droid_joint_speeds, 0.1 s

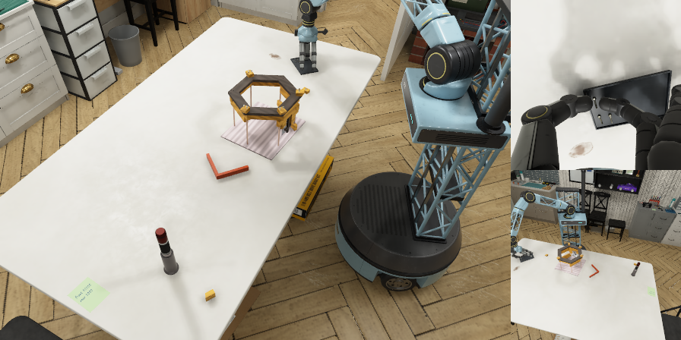R joints 62 60 20 82 -25 44 -132, 564 -581 14, 0 2 -100, -15 99 2, 9, tips 0 -17 158, 30 125 157, 0 15 160, -30 124 157. Torso joints 505. Base. Camera 581 1306 1154, 9 -67 -73, -99 -13 0

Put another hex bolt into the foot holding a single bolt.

[-0.01, 0.02, -0.01, -0.01, 0.00, -0.01, 0.00, 0.94, 0.000, 0.000, 0.000, 0.000, 0.000, 0.000, 0.000, 0.000, 0.000, 0.000, 0.000, 0.000, 0.000, 0.000, 0.000, 0.00]
